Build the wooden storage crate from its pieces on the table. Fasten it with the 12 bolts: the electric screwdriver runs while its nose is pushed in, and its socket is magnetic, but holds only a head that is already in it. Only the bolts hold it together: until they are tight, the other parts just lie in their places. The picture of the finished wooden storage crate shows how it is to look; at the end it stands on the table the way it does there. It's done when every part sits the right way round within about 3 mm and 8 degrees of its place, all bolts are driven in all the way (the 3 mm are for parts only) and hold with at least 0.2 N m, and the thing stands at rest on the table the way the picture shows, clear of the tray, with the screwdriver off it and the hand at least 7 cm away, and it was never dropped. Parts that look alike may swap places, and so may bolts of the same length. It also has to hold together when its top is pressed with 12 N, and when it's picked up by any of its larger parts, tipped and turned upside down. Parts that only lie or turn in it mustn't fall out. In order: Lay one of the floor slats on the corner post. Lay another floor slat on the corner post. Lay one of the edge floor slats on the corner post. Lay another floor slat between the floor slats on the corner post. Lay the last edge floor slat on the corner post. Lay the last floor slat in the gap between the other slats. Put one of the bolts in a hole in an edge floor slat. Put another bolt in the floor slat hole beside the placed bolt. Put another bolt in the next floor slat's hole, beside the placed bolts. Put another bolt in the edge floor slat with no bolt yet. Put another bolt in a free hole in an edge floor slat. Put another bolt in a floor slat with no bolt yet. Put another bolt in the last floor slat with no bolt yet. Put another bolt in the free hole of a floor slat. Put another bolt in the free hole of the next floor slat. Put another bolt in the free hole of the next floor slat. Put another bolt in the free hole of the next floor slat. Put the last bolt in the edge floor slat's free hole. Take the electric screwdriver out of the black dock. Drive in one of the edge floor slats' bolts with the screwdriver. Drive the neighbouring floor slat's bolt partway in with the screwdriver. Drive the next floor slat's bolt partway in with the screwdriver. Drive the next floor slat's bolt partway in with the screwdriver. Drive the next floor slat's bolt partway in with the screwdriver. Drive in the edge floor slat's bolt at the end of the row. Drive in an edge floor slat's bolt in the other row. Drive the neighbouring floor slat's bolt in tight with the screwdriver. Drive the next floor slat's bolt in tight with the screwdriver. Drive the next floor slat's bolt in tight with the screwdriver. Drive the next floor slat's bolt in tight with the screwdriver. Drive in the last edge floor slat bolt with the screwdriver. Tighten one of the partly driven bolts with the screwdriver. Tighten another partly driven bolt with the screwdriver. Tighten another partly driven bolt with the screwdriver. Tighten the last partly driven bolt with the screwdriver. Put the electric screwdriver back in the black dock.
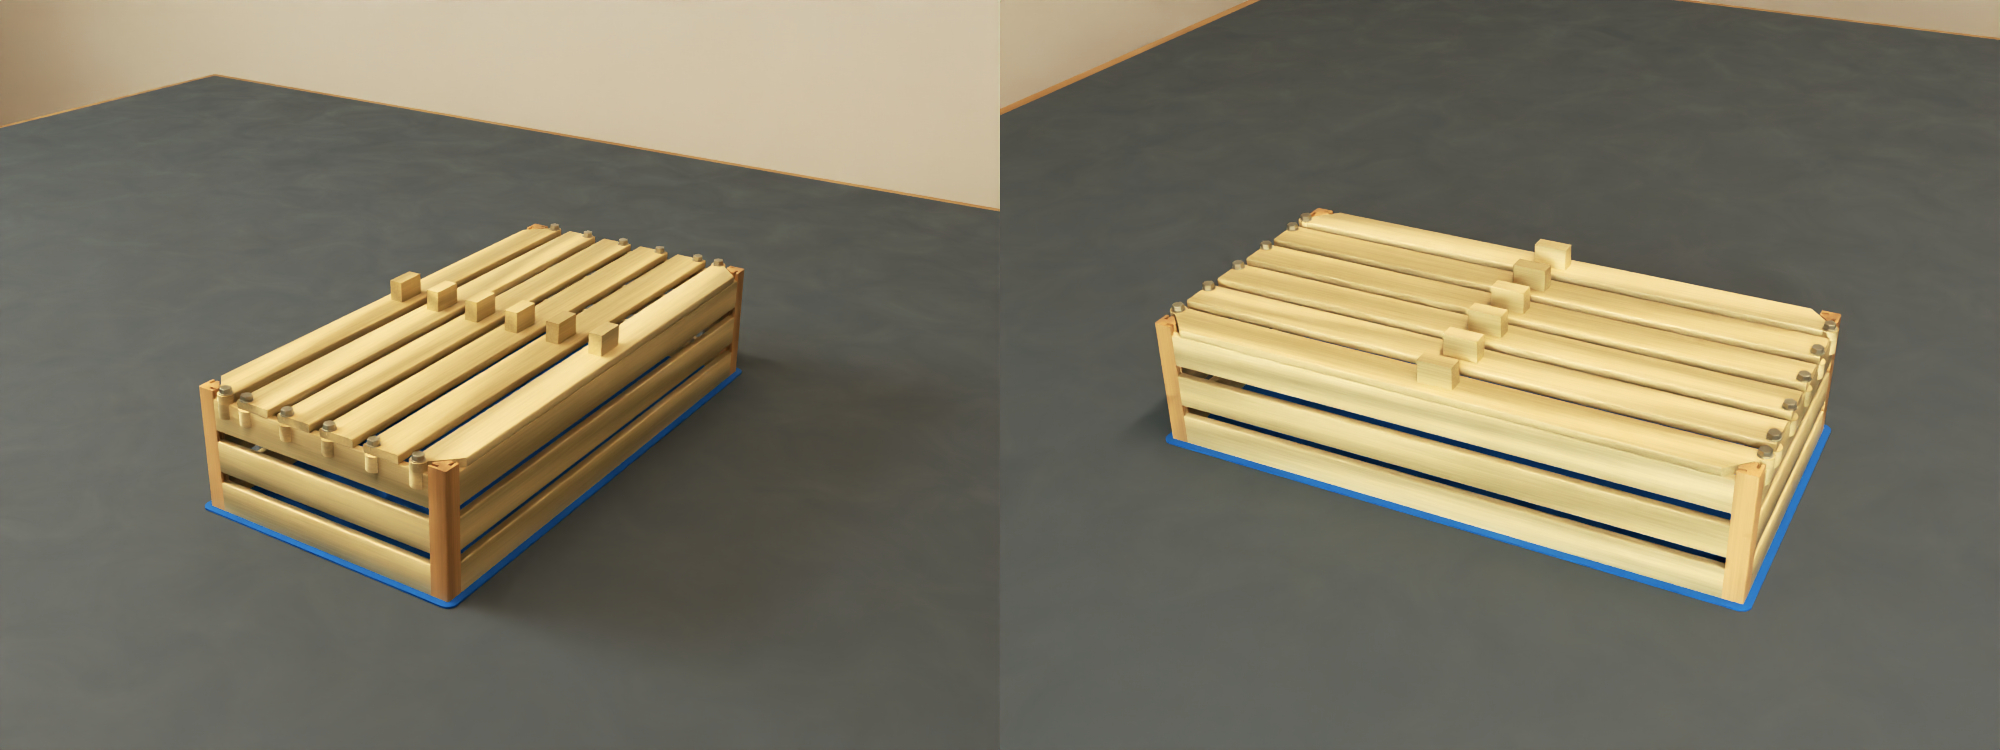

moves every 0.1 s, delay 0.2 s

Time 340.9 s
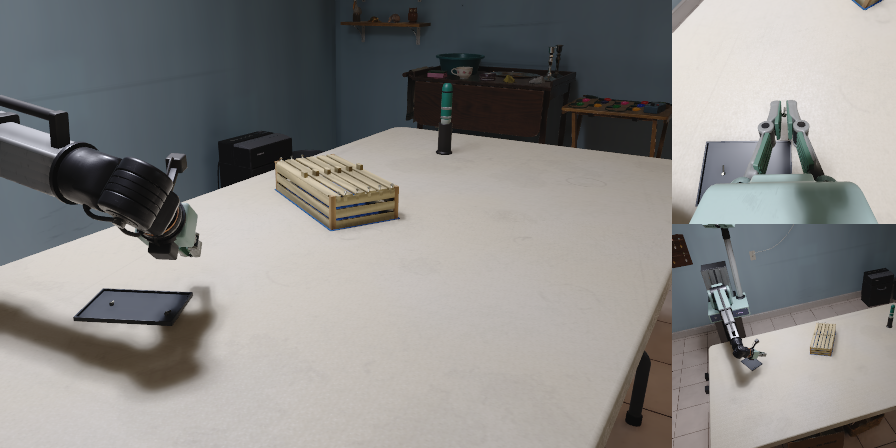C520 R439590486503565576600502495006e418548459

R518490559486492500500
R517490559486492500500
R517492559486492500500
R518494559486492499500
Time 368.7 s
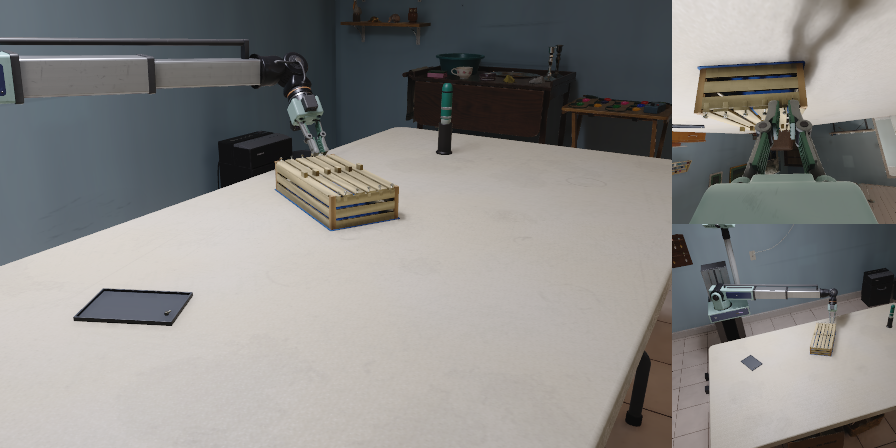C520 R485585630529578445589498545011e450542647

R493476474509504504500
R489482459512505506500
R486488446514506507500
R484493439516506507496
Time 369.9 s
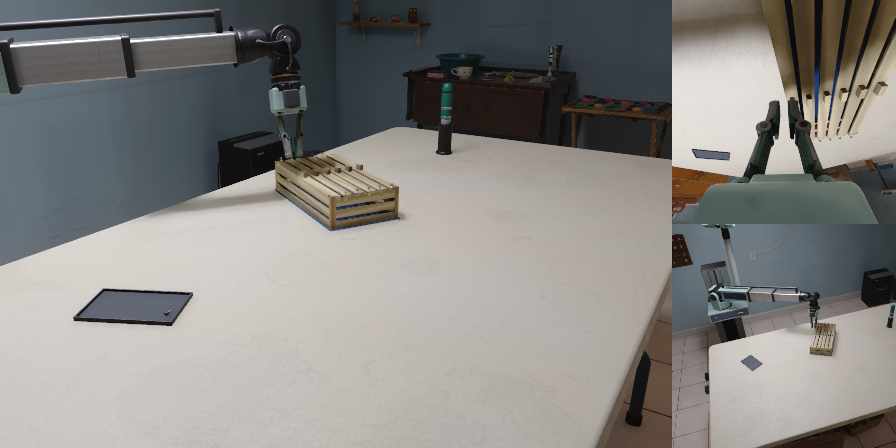C520 R471577580505599485596499527010e446524582

R483504438517507505500
R482503438518507504500
R481504438518506504500
R481505439518506504500
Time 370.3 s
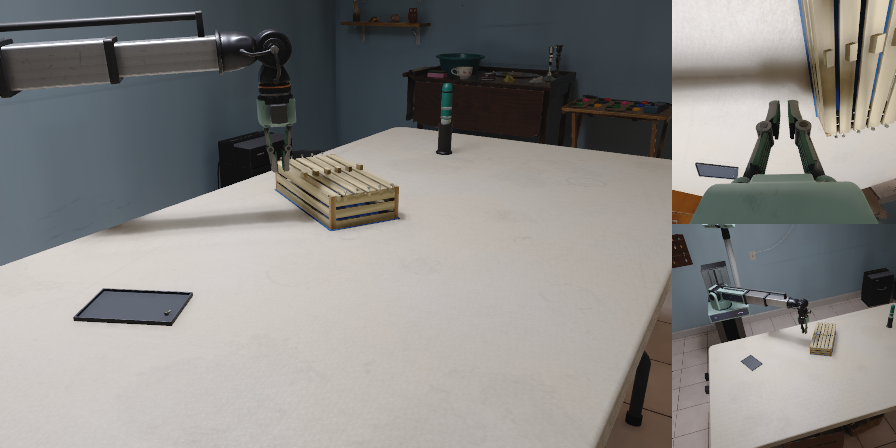C520 R465579558500600506598499519010e442524553

R482505440517506503500
R482504440517506503500
R482504439518506502500
R482504437518506502500
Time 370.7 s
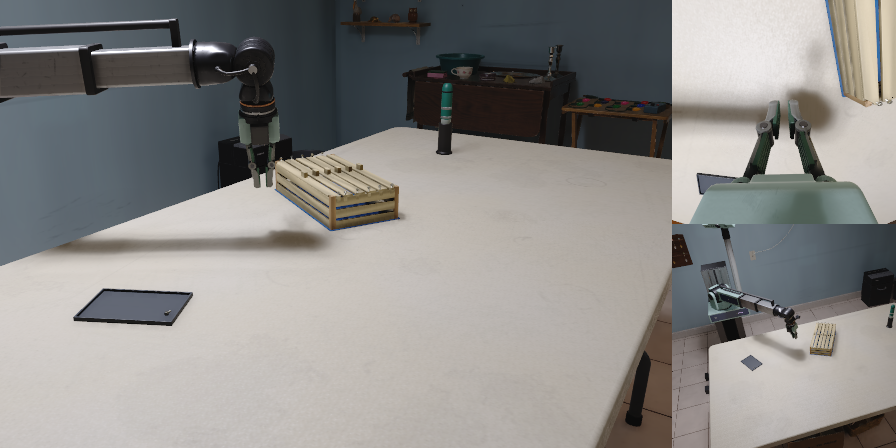C520 R459581538497596527599500512010e437527524

R482505437518506502500
R482505438518506502500
R482506439518506501500
R481506439517506501500
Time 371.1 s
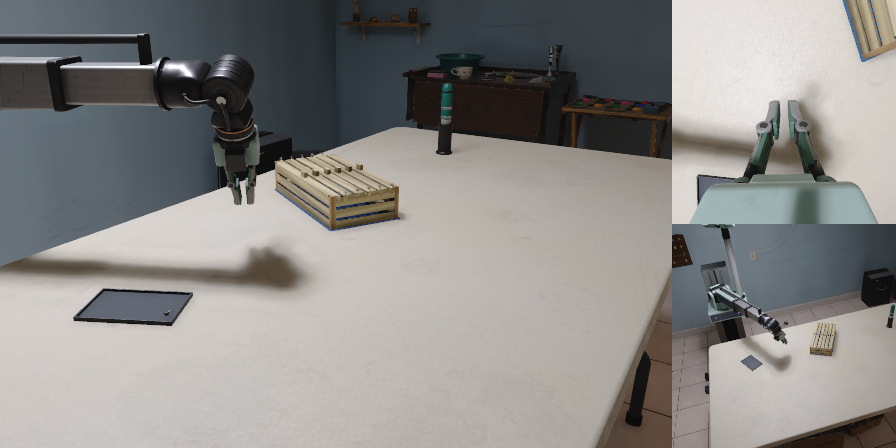C520 R452582516498588547600500505010e431532496

R481506439517506501500
R481507439518506500500
R482508439518506500500
R481508439518506499500
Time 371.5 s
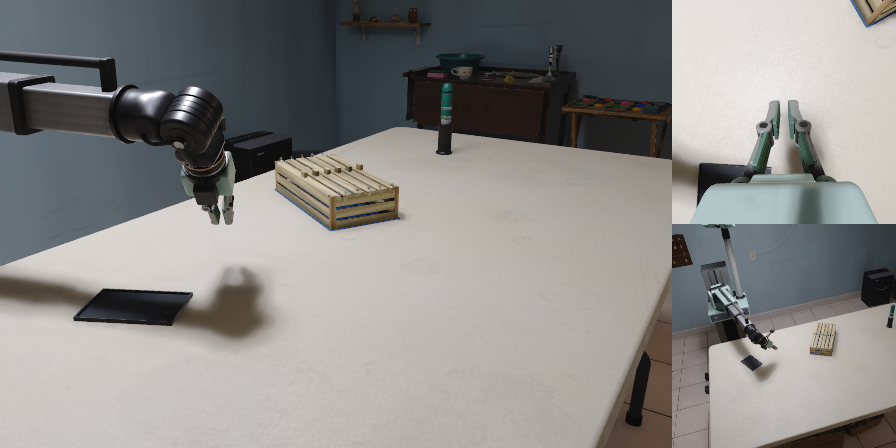C520 R445585495501576565600500497010e423540469

R481509440517506499500
R482510441517506499500
R483512446516505499500
R485513452514505499500
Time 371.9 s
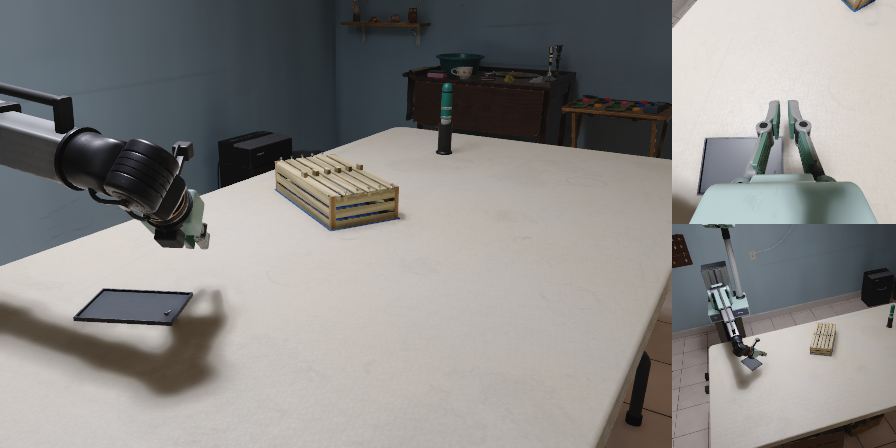C520 R439588475508561579600500490010e415550444

R487515459512504499500
R490516466511503498500
R493517475509503499500
R495517482507502499500
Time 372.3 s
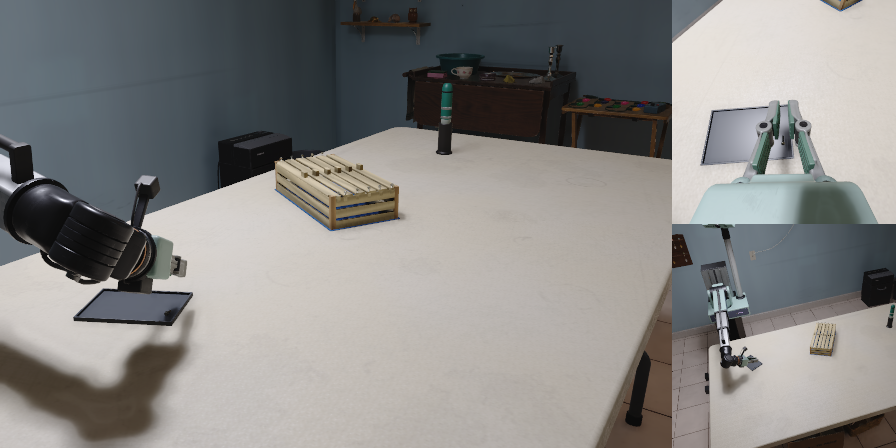C520 R434593460513547587599501485010e409561426

R497515490505502499500
R498513494
hold
hold
